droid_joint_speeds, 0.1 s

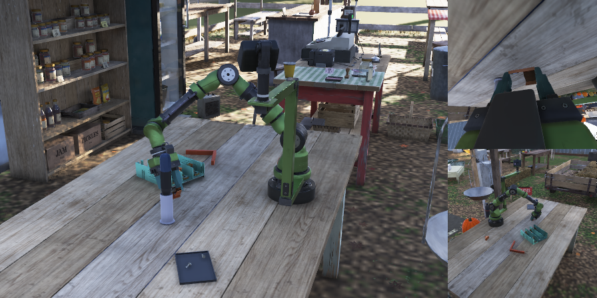R joints -5 44 24 89 -15 78 29, 361 224 53, -40 23 -89, -50 -87 0, 51. Camera -346 1702 771, 32 -89 -33, -94 -34 1

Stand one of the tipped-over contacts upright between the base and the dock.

[0.15, 0.81, 0.11, -0.95, -0.19, 1.32, -0.71, 0.56]
